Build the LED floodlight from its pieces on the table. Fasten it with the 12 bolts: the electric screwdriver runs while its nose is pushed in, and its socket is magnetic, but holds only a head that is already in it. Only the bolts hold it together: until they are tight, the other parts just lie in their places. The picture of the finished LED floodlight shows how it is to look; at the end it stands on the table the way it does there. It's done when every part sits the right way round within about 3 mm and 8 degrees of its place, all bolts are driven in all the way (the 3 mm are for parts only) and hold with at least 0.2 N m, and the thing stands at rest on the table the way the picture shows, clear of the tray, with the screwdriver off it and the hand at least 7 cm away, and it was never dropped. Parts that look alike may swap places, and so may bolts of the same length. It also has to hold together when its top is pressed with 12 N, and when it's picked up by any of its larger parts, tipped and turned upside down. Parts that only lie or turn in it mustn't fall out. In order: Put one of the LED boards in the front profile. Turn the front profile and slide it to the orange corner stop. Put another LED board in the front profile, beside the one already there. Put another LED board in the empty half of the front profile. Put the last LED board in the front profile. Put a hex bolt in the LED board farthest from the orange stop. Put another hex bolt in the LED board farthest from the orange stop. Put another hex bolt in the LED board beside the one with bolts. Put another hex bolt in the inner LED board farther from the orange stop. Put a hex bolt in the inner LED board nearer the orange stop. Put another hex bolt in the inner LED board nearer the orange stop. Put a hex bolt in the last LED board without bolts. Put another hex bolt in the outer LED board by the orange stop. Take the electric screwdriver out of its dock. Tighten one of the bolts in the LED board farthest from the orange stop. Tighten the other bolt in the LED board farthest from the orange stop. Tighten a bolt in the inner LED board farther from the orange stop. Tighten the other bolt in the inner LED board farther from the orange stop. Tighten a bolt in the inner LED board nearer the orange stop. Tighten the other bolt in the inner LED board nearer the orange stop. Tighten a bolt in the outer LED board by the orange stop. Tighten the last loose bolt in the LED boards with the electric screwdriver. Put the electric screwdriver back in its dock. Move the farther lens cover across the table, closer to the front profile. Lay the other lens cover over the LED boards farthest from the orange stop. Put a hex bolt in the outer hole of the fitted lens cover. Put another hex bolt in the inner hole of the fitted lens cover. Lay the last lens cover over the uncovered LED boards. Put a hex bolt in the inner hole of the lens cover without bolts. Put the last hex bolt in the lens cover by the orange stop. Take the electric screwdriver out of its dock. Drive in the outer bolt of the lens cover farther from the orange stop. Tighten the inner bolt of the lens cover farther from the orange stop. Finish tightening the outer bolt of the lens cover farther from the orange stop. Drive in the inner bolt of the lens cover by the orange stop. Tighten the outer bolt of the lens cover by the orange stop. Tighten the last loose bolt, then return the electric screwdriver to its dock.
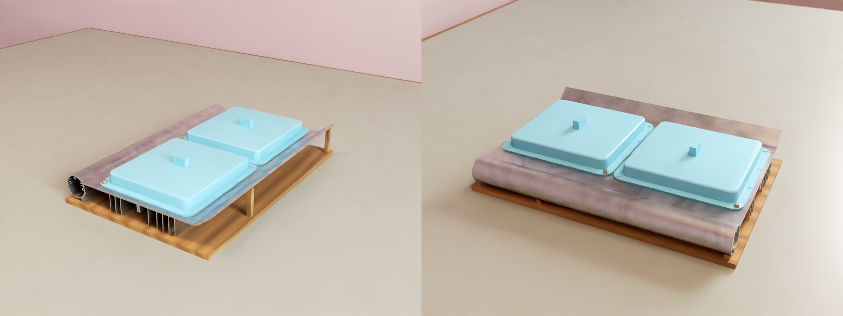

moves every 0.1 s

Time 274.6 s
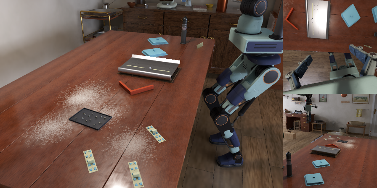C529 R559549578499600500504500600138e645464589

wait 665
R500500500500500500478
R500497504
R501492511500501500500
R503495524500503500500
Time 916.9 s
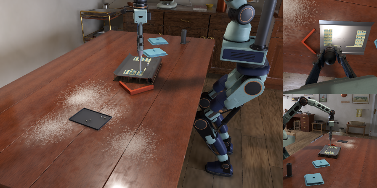C529 R497593541499600500496500600036e576493567

Re501500495
hold
hold
hold
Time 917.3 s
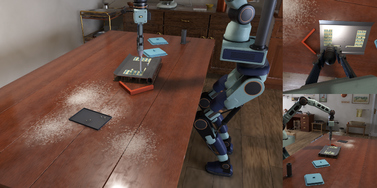C529 R497593541499600500496500600036e576493565

hold
hold
hold
hold
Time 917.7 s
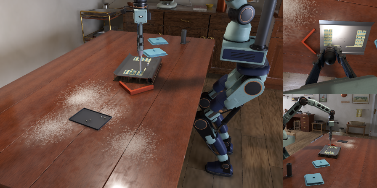C529 R497593541499600500496500600036e576493566

hold
hold
hold
hold
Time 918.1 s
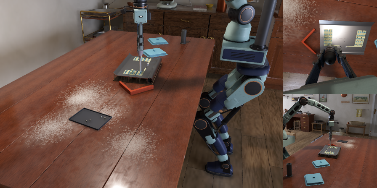C529 R497593541499600500496500600036e576493566

hold
hold
hold
hold
hold
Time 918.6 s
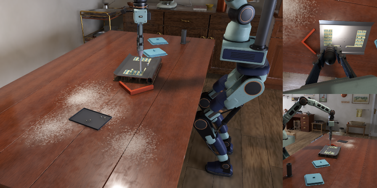C529 R497593541499600500496500600036e576493566

hold
hold
hold
hold
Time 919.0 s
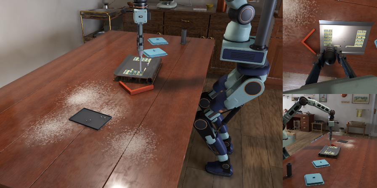C529 R497593541499600500496500600036e576493566

hold
hold
hold
hold
hold
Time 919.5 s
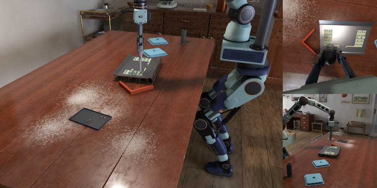C529 R497593541499600500496500600036e576493566

hold
hold
hold
hold
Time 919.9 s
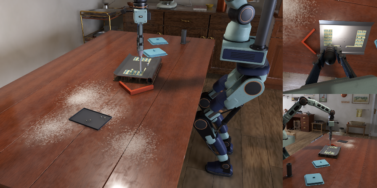C529 R497593541499600500496500600036e576493566

hold
hold
hold
hold
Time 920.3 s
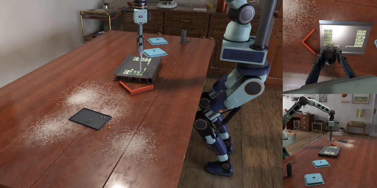C529 R497593541499600500496500600036e576493566

hold
hold
hold
R500501500
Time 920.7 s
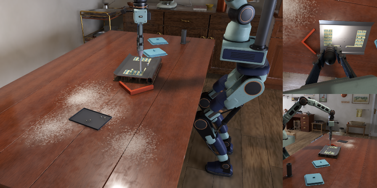C529 R497593541499600500496500600036e576493566

R500503500
R501505500
hold
R500504500
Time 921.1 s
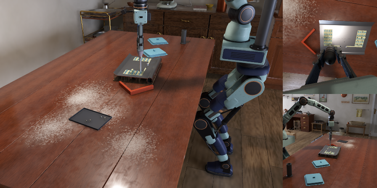C529 R497594541499600500496500600036e576493566

R500504500
R500505500
hold
hold
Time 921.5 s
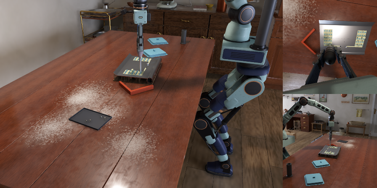C529 R497594541499600500496500600036e576493566

R501505500
hold
hold
hold
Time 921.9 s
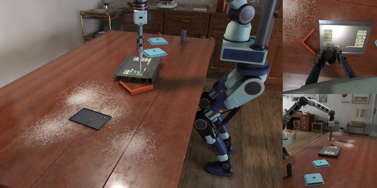C529 R497594541499600500496500600036e576493566

R500505500
hold
hold
hold
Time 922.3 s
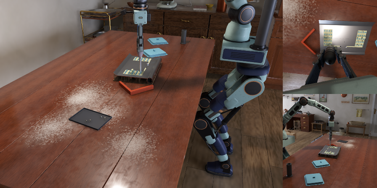C529 R497595541499600500496500600036e575493565

R501505500
hold
hold
hold
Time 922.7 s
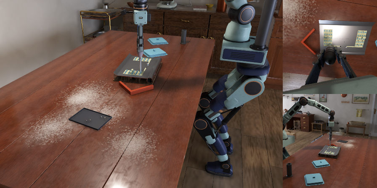C529 R497595541499600500496500600036e576493566

R500505500
hold
hold
R501505500
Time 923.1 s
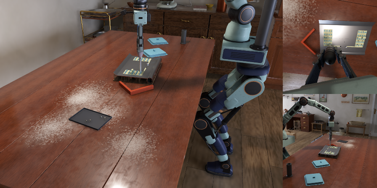C529 R497595541499600500496500600036e575493565

hold
hold
R500505500
hold
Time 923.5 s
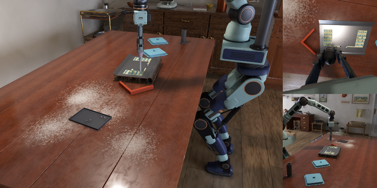C529 R497595541499600500496500600036e575493565

hold
R501505500
hold
hold
